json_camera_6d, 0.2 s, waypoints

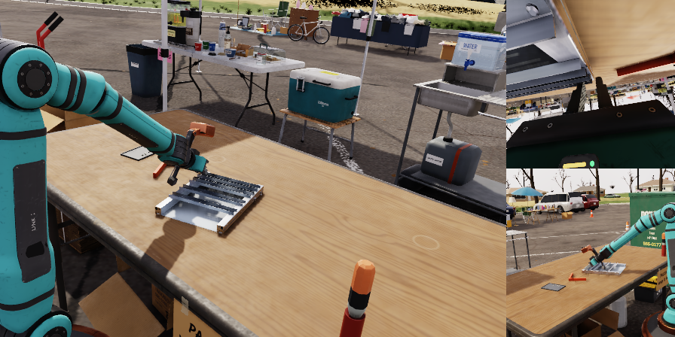R -186 7 1490, 27 29 92, -92 -21 33, 20. Base. Camera 659, 8 -91 -40
{"arm": {"position": [-0.186, 0.007, 1.490], "rotation": [-0.288, 0.933, -0.215, -0.920, -0.208, 0.332], "gripper": 0.020}, "base": [0.000, 0.000, 0.000]}

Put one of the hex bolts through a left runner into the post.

{"arm": {"position": [-0.186, 0.008, 1.490], "rotation": [-0.289, 0.933, -0.216, -0.920, -0.208, 0.332], "gripper": 0.019}, "base": [0.000, 0.000, 0.000]}
